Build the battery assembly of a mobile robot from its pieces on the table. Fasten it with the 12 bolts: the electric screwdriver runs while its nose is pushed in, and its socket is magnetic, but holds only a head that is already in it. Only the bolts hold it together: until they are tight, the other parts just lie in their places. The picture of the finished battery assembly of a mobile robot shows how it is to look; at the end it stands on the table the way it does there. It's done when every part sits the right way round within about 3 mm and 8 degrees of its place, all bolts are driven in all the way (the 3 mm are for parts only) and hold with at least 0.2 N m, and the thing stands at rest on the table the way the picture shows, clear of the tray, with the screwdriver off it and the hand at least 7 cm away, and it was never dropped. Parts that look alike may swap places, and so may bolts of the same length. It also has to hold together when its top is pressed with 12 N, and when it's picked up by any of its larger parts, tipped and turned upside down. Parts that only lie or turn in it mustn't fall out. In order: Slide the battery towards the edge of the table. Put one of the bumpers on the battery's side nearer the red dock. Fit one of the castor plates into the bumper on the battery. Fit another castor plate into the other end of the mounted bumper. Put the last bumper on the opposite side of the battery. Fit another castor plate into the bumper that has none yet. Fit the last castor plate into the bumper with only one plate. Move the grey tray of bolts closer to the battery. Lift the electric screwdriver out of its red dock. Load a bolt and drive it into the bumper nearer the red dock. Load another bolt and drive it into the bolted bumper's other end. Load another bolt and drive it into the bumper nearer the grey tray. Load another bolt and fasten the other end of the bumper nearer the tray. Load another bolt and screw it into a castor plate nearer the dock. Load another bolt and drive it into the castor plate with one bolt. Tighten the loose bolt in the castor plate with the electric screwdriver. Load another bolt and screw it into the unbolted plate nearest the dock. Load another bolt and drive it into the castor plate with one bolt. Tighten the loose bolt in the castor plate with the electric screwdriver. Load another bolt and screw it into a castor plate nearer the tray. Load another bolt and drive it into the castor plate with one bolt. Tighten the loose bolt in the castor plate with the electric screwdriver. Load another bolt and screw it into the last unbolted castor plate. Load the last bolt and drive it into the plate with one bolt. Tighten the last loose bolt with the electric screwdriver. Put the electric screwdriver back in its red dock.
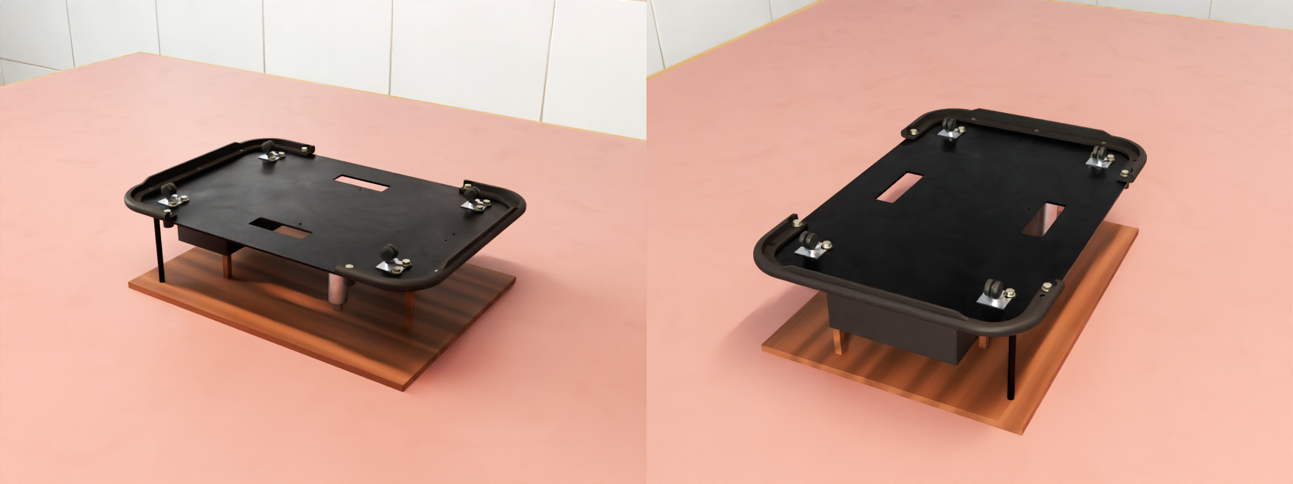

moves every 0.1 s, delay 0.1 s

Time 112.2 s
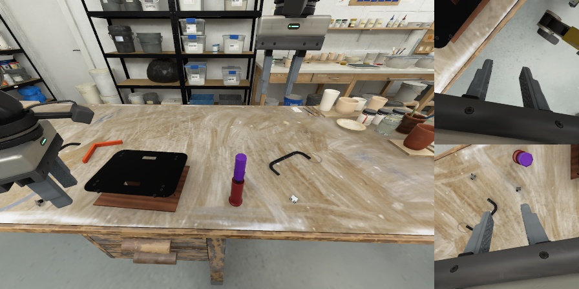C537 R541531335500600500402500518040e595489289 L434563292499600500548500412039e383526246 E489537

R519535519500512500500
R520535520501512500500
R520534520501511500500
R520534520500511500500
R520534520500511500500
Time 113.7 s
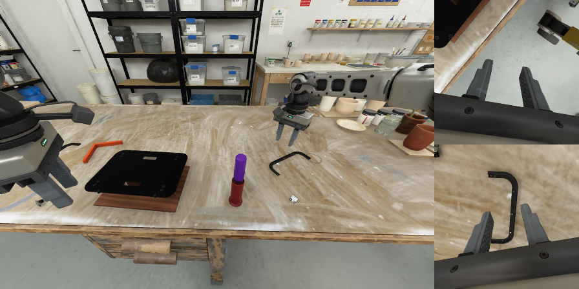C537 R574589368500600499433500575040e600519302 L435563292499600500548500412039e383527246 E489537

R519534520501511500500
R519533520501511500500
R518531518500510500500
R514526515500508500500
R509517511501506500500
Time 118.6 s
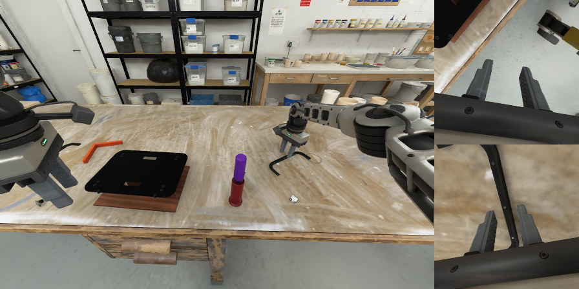C537 R585614379499600500452500588030e587539310 L434563292499600500548500412039e383527246 E489537

R500514500
R500510500
R500505501
R500502500
hold
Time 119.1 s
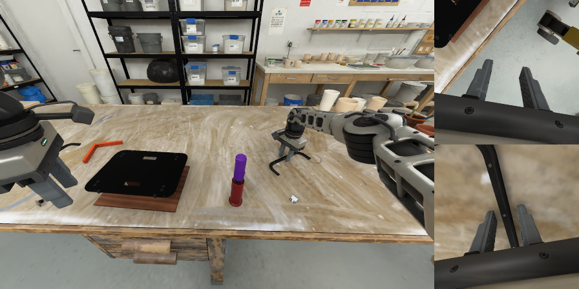C537 R585618379499600500452500588030e585542310 L435563292499600500548500412039e383527246 E489537

R500502500500500500470
hold
hold
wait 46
R500496500
R500483501
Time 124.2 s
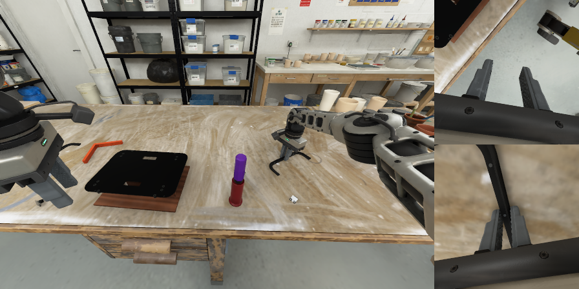C537 R585618379500600500452500588013e586541310 L435563292499600500548500412039e383527246 E489537

R496471500500502500500
R486467497500507500500
R477471495500513500500
R470480494499516500500
R467487493499518500500
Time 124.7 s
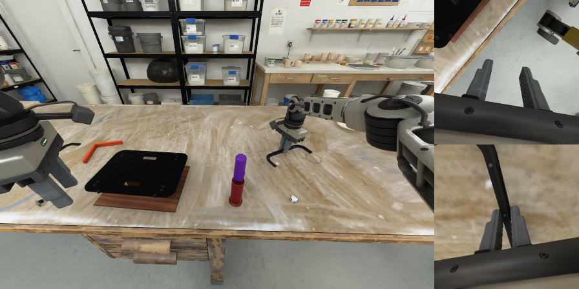C537 R576603377500600500467500595013e590530309 L434563292499600500548500412039e383527246 E489537

R465489493500519500500
R465489493500519500500
R465489494500518500500e488487503
R465490494500518501500
R465489493500519501500
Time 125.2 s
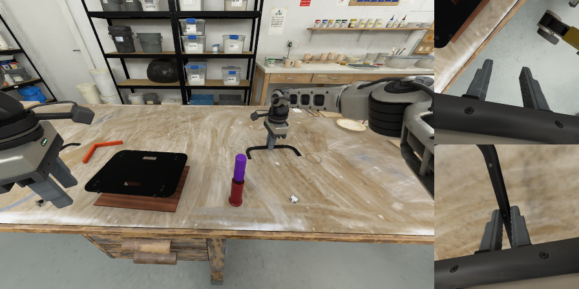C537 R559598374500600500498500600013e585523310 L434563292499600500548500412039e383527246 E489537

R465489492500519500500e489495503
R464489493500518500500
R465490493500518500500
R465489493500519500500
R466489493500519500500
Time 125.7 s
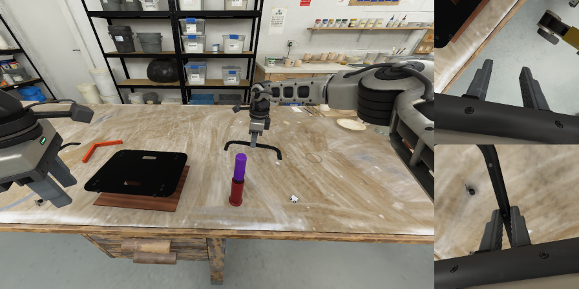C537 R540592370500600500533500594013e577519311 L434562292499600500548500412039e383526246 E489537

R466490493500518501500
R466490493500518501500
R465488494500519500500
R466488493500519500500
R467491491500518500500
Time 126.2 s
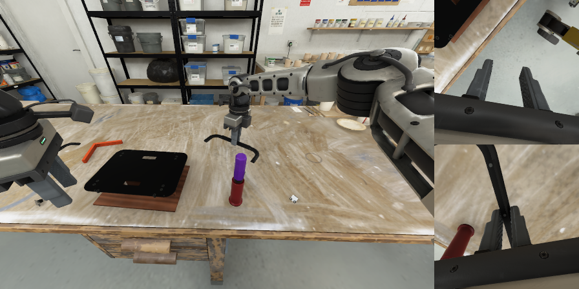C537 R521585366500600500564500577013e566515312 L435562292499600500548500412039e383526246 E489537

R469494488500518500500
R472496484500518500500
R476498479500519500500
R480501475500519500500e494487496
R481504472499519500500
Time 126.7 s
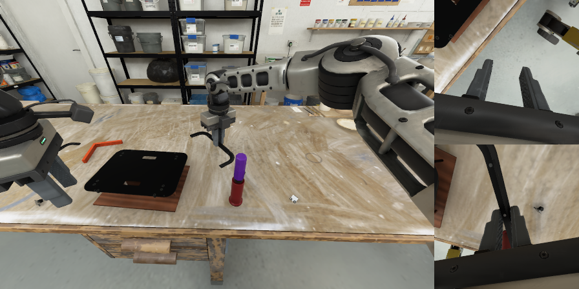C537 R505583356500600500588500547013e559511311 L435562292499600500548500412039e383526246 E489537

R481505471499519501500
R479505473500518501500
R476503478500518500500
R472503482500519499500
R469503485500519500500
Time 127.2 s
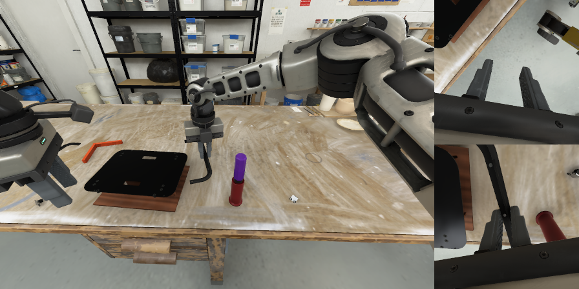C537 R494585343500600500599500517013e552507309 L434562292499600500548500412039e383526246 E489537

R470504488500517501500
R476505490500513501500
R484505494500509500500
R493503498
R498501500500501500500
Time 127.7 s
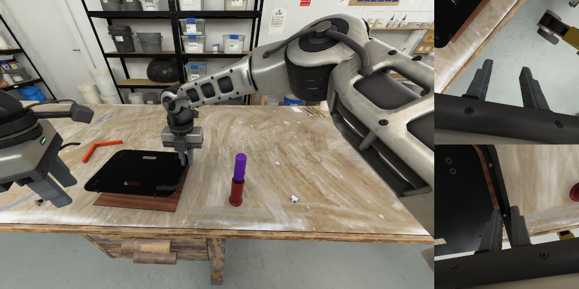C537 R481588338500600500600500492013e542508308 L435562292499600500548500412039e383526246 E489537

hold
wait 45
R499501500
R494506500500501499500
R489512501500501497500
R488514502
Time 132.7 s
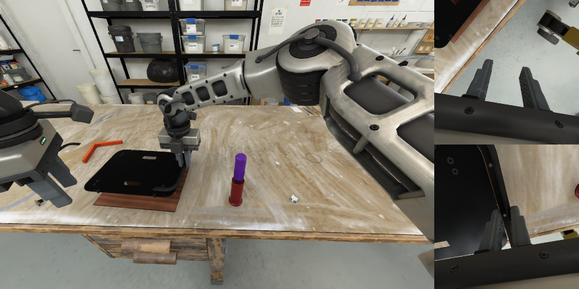C537 R479590338502600500600498491013e538511308 L434562292499600500548500412039e383526246 E489537

R490514502500500498500
R495512501
R498509500e500510503
R500507500
R500505500
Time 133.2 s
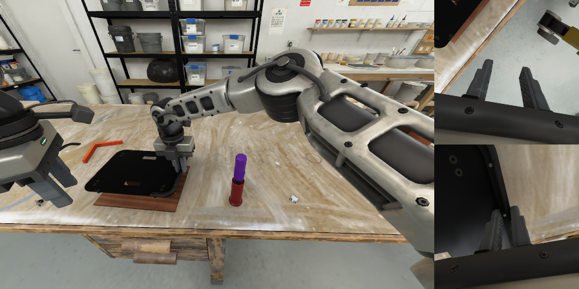C537 R476597339504600500600496491013e535518308 L435563292499600500548500412039e383527246 E489537

R500503500
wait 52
R500501500
R500502500
R500503500
hold
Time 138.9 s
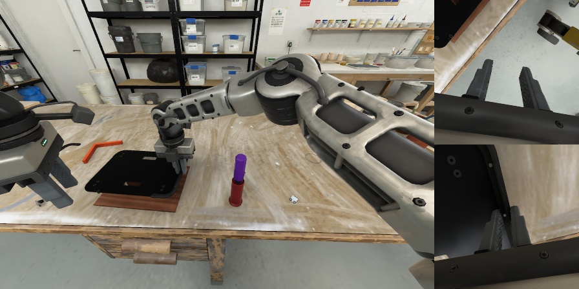C537 R476598339503600500600497491013e535518308 L434563292499600500548500412039e383527246 E489537

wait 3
R500502500
hold
R500502500500500499514
R500502500500500499504
hold
hold
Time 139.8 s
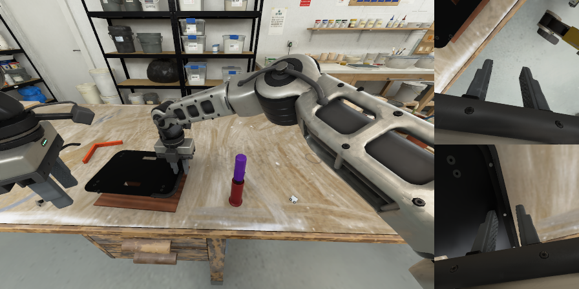C537 R476598339504600500600496491017e534519308 L434563292499600500548500412039e383527246 E489537

R500500500500500500509
hold
hold
hold
hold
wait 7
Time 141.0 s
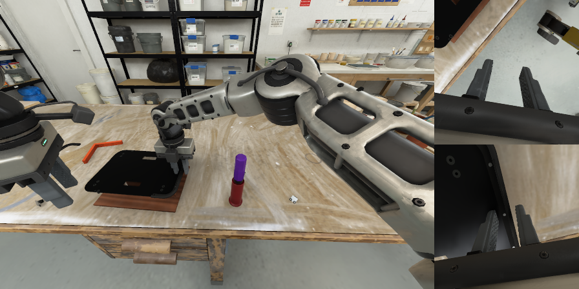C537 R476598339504600500600496491026e534519308 L434563292499600500548500412039e383527246 E489537

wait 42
R500499500500500500513
R500489500
R501478501
R511474503498502501500
R523477506496504502500
R533485508495506503500
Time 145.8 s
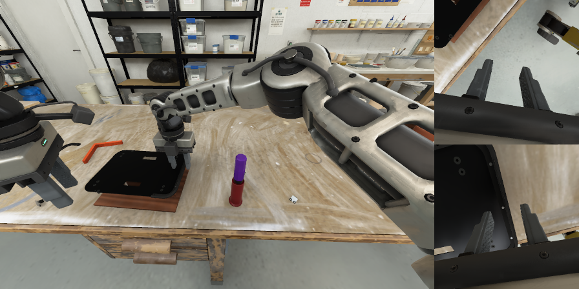C537 R479589340503600498599497489039e541513309 L435563292499600500548500412039e383527246 E489537

R538495508494507504500
R540502508493508504500
R539507509494507504500
R538512509494507504500
R537516509494507504500
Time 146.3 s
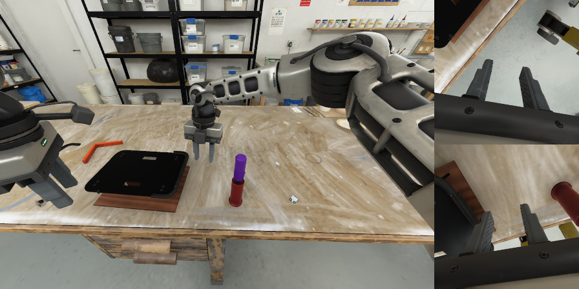C537 R500589344494599488597503476039e561514312 L434563292499600500548500412039e383527246 E489537

R535519509494507504500
R534521509494507504500
R534522509495508505500
R534523508495508505500
R533523508495507504500
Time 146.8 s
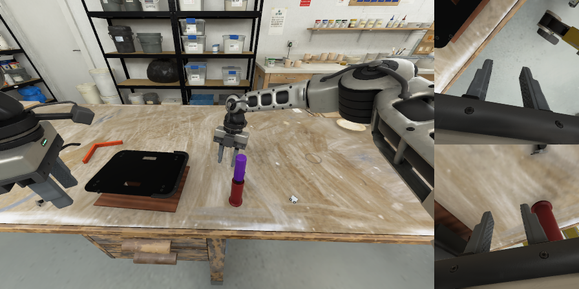C537 R519600349483596479592508462039e577523312 L435563292499600500548500412039e383527246 E489537

R531522508495506504500
R526518507496506504500
R520514505497505503500
R512508503
hold
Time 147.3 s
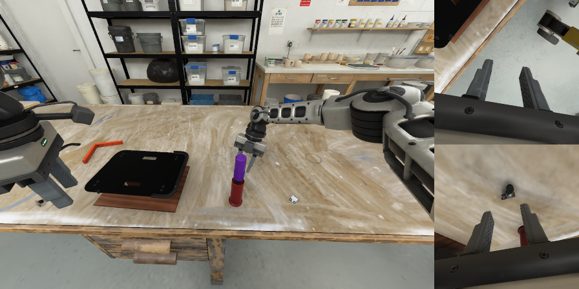C537 R533610353474593473587510452039e583531311 L434563292499600500548500412039e383527246 E489537

R500500500500500500500
hold
hold
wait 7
R500500500500500500492
R499505499
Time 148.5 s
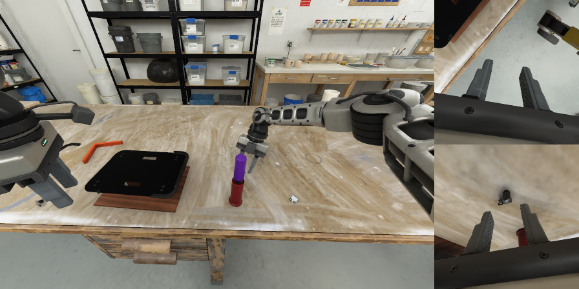C537 R533610353474593473587511452031e583531311 L435563292499600500548500412039e383527246 E489537

R497513497500501500500e496503501
R496517496
R496514497
R497508498
hold
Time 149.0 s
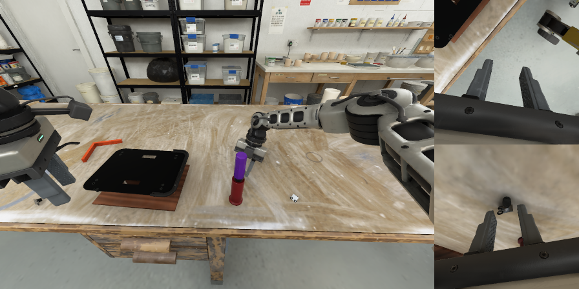C537 R531614351474593474586510451031e582532312 L434561292499600500548500412039e383526246 E489537

hold
R500500500500500500486
hold
hold
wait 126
R500499500 L500500500500500500491
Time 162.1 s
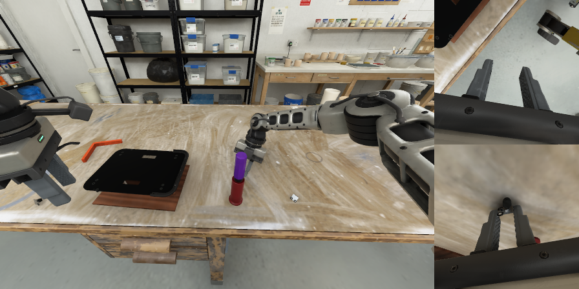C537 R531615351474593474586510451020e582532312 L434561292499600500548500412039e383526246 E489537

R500489500
R499476500
R492470500500495500500
R484470499500489500500
R477477499500484500500
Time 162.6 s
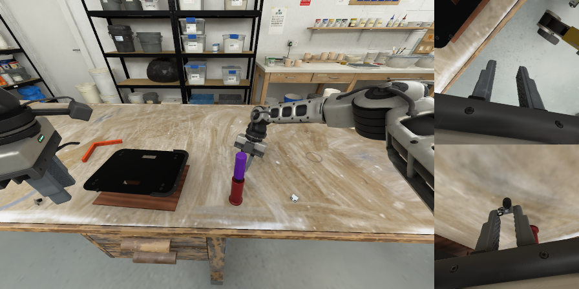C537 R529605351475593473589511455020e580526312 L434561292499600500548500412030e383526246 E489537

R474484500500482500500
R472488499500482500500
R473488499501482500500
R474487498503482500500
R475488497505483501500
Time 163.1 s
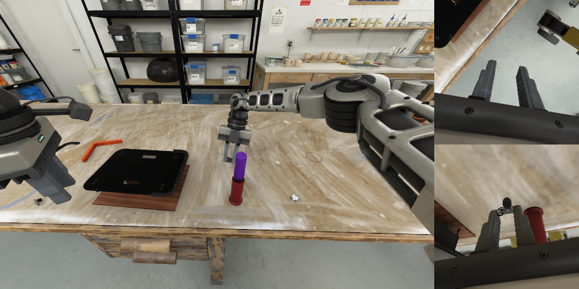C537 R515596351485593467599511488020e565525314 L435561292499600500548500412030e383526246 E489537

R476488497507484501500
R478489496509485502500
R480489495511486502500
R481489495512486503500
R481489495513487503500
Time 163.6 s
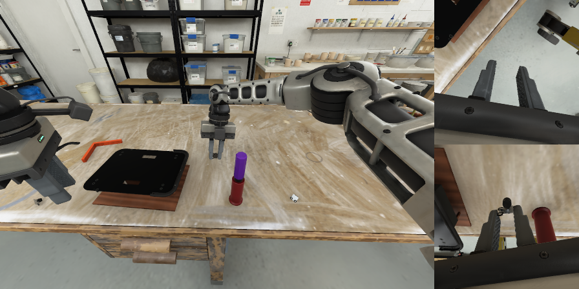C537 R503590348491597479597513519020e560518313 L435561292499600500548500412030e383526246 E489537

R481489494513487503500e500481495
R481489494512487503500
R481490494512487503500
R481492493512487504500
R482493491512487505500
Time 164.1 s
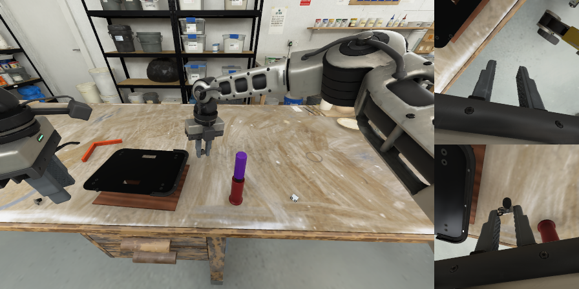C537 R492584345488599501588510545020e560509311 L434561292499600500548500412030e383526246 E489537

R483494490512488506500 L504500503498496498500
R483495489512488507500 L508501508496492495500
R484497487512488507500 L511502513495488492500
R485498486511488508500 L513501514494486491500
R485498485510488509500 L515501515493485491500
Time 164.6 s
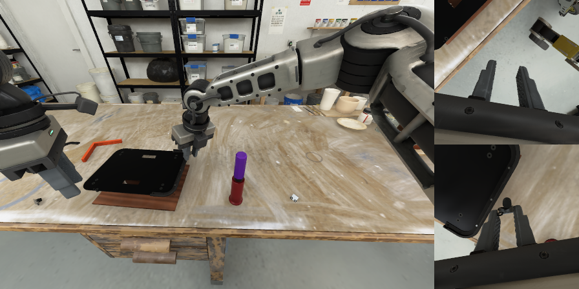C537 R483581339474595519574507567020e563504309 L438561296508599494559490420030e385527251 E489537

R486499484510488509500 L516501516493485491500
R487498483510488510500 L515501516493485491500
R487497482509488510500 L514501516493485490500
R488498481508488511500 L515500516493485490500
R489499481508488511500 L515500516493485491500
